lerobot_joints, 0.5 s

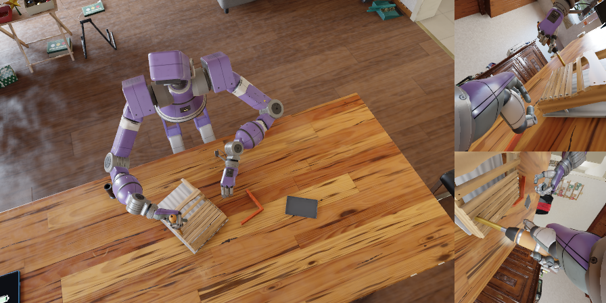R joints 56 40 -18 92 89 -50 -122, 640 -201 960, 92 15 -37, -18 98 -5, 0, tips 66 96 78, 21 32 75, 5 28 62, -11 28 52. L joints 58 45 -60 122 4 -46 51, 499 41 866, 39 -22 -89, -77 45 -45, 2, tips 18 -34 106, 18 -60 108, 7 -43 74, -10 -40 66. Torso joints 419. Base. Camera 1224 -98 2397, -52 12 -84, 34 94 -7
{"right_j1.pos": 56.4, "right_j2.pos": 40.1, "right_j3.pos": -18.0, "right_j4.pos": 91.8, "right_j5.pos": 89.0, "right_j6.pos": -49.8, "right_j7.pos": -121.8, "right_grip.pos": 0, "right_thumb_x.pos": 66.3, "right_thumb_y.pos": 95.6, "right_thumb_z.pos": 78.2, "right_index_x.pos": 21.3, "right_index_y.pos": 31.6, "right_index_z.pos": 75.0, "right_middle_x.pos": 5.1, "right_middle_y.pos": 28.4, "right_middle_z.pos": 61.7, "right_ring_x.pos": -11.2, "right_ring_y.pos": 27.5, "right_ring_z.pos": 52.3, "left_j1.pos": 58.3, "left_j2.pos": 44.8, "left_j3.pos": -60.3, "left_j4.pos": 121.9, "left_j5.pos": 4.2, "left_j6.pos": -45.6, "left_j7.pos": 51.0, "left_grip.pos": 2, "left_thumb_x.pos": 17.7, "left_thumb_y.pos": -34.4, "left_thumb_z.pos": 106.2, "left_index_x.pos": 18.1, "left_index_y.pos": -59.6, "left_index_z.pos": 108.2, "left_middle_x.pos": 6.5, "left_middle_y.pos": -43.3, "left_middle_z.pos": 73.6, "left_ring_x.pos": -10.0, "left_ring_y.pos": -40.2, "left_ring_z.pos": 65.9, "t1.pos": 418.6, "forward.pos": 0.0, "left.pos": 0.0, "turn_left.pos": 0.0}

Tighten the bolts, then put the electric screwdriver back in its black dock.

{"right_j1.pos": 56.5, "right_j2.pos": 40.2, "right_j3.pos": -18.1, "right_j4.pos": 91.8, "right_j5.pos": 89.0, "right_j6.pos": -50.0, "right_j7.pos": -121.6, "right_grip.pos": 0, "right_thumb_x.pos": 64.4, "right_thumb_y.pos": 95.5, "right_thumb_z.pos": 79.9, "right_index_x.pos": 20.9, "right_index_y.pos": 31.5, "right_index_z.pos": 69.4, "right_middle_x.pos": 5.7, "right_middle_y.pos": 30.2, "right_middle_z.pos": 59.1, "right_ring_x.pos": -11.5, "right_ring_y.pos": 29.7, "right_ring_z.pos": 50.2, "left_j1.pos": 58.3, "left_j2.pos": 44.8, "left_j3.pos": -60.3, "left_j4.pos": 121.9, "left_j5.pos": 4.2, "left_j6.pos": -45.6, "left_j7.pos": 51.0, "left_grip.pos": 2, "left_thumb_x.pos": 17.7, "left_thumb_y.pos": -34.5, "left_thumb_z.pos": 106.2, "left_index_x.pos": 18.1, "left_index_y.pos": -59.4, "left_index_z.pos": 108.1, "left_middle_x.pos": 6.5, "left_middle_y.pos": -43.5, "left_middle_z.pos": 73.8, "left_ring_x.pos": -10.0, "left_ring_y.pos": -40.1, "left_ring_z.pos": 65.4, "t1.pos": 418.6, "forward.pos": 0.0, "left.pos": 0.1, "turn_left.pos": 0.0}
